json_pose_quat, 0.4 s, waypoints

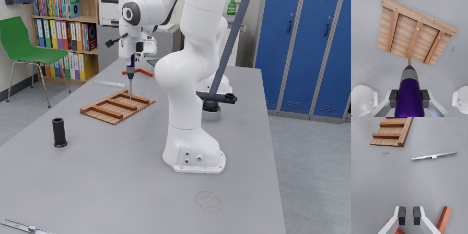R 468 -422 108, 0 71 -71, 99 -12 -12, 12. L 355 41 238, -1 0 -100, 0 -100 0, 35. Camera -71 1325 632, 15 -89 -44, -98 -19 5
{"right": {"position": [0.468, -0.422, 0.108], "rotation": [0.292, -0.706, -0.595, -0.249], "gripper": 0.012}, "left": {"position": [0.355, 0.041, 0.238], "rotation": [0.001, -1.000, 0.001, 0.006], "gripper": 0.035}}

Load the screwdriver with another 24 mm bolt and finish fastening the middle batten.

{"right": {"position": [0.465, -0.517, 0.097], "rotation": [0.213, -0.751, -0.599, -0.177]}, "left": {"position": [0.353, 0.042, 0.228], "rotation": [0.002, -1.000, 0.001, 0.007], "gripper": 0.000}}
